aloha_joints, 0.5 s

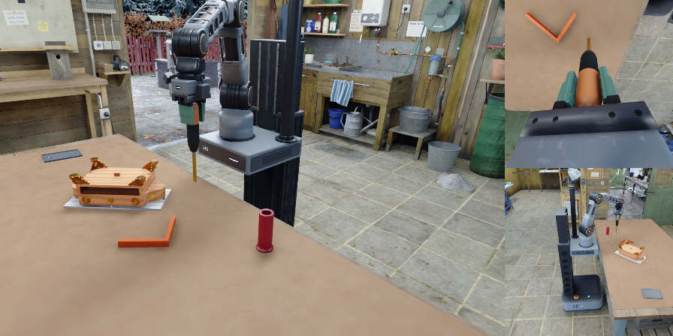R joints -33 16 95 0 69 109, 437 242 322, 0 -1 -100, -97 -24 0, 34. Torso joints 500. Base. Camera 949 977 549, -66 -65 -39, -71 70 3
[-0.570, 0.275, 1.658, 0.002, 1.206, 1.904, 0.36, 0.500, 0.000, 0.000, 0.000]

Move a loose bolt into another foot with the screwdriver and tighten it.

[-0.281, 0.217, 1.755, -0.004, 1.175, 2.148, 0.21, 0.500, 0.000, 0.000, 0.000]
